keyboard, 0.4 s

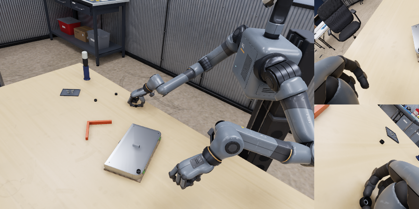R -57 848 1173, -3 100 0, -98 -3 17, 5, tips 17 30 108, 25 60 110, 6 44 75, -13 40 67. L 156 663 494, 0 100 1, 96 0 26, 15, tips 17 -25 107, 26 -68 109, 6 -44 75, -13 -41 66. Base. Camera 848, 5 57 82, 100 -9 0

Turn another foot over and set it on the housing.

R> r14 x5 thumb 1 2 -1 index 1 -2 -2 middle 0 0 -4 ring 0 0 -4
